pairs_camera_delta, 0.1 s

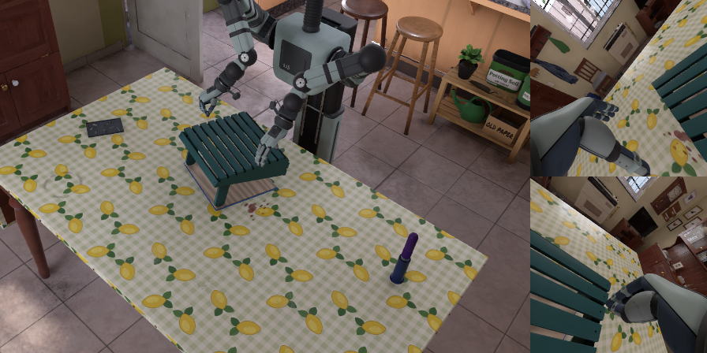R -215 -240 1999, -8 72 69, -98 6 -17, 0, tips 13 40 103, 20 41 105, 5 40 104, -8 36 47. L 7 -72 1784, -7 72 69, 66 -48 58, 81, tips 12 11 103, 18 -89 104, 3 -90 105, -11 -90 102. Base. Camera 1449, 7 -72 -69

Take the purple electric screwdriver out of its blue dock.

R: position x=+0 y=+0 z=+0 thumb thumb_x=+2 thumb_y=+12 thumb_z=-6 index index_x=-2 index_y=-7 index_z=-3 middle middle_x=+0 middle_y=-6 middle_z=-3 ring ring_x=+0 ring_y=+0 ring_z=+0 | L: position x=+3 y=-11 z=-11 rotation rx=-0.4 ry=+0.6 rz=-0.7 thumb thumb_x=+0 thumb_y=+0 thumb_z=+0 index index_x=+0 index_y=+0 index_z=+0 middle middle_x=+0 middle_y=+0 middle_z=+0 ring ring_x=+0 ring_y=+0 ring_z=+0 | base forward=+0 left=+0 turn_left=+0.0
